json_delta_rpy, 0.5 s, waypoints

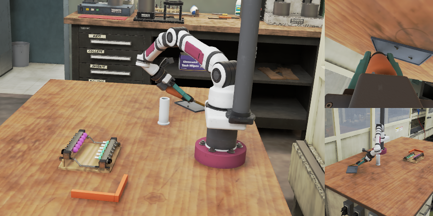R 120 -479 57, -75 -14 -65, 42 -86 -29, 32. Camera 150 1472 652, 3 -95 -31, -100 -5 5

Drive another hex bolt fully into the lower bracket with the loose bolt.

{"arm": {"position": {"x": 14.3, "y": -15.5, "z": 25.5}, "rotation": {"roll": -2.6, "pitch": -6.2, "yaw": -2.7}, "grip": 0.00}}
